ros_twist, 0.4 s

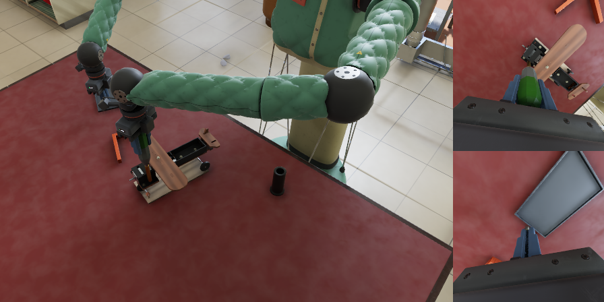R 672 -530 45, -1 7 -100, -91 -42 -2, 3. L 837 -87 243, 0 1 -100, -98 -21 -1, 33. Camera 1254 582 1057, -51 -44 -74, -65 76 0

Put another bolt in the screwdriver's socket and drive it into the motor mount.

right_twist: {linear: {x: 0.083, y: 0.175, z: 0.062}, angular: {x: 0.53, y: -0.10, z: 1.28}}
right_gripper: {position: 0.000}
left_twist: {linear: {x: 0.000, y: 0.000, z: -0.013}, angular: {x: -0.01, y: 0.00, z: 0.00}}
left_gripper: {position: 0.020}
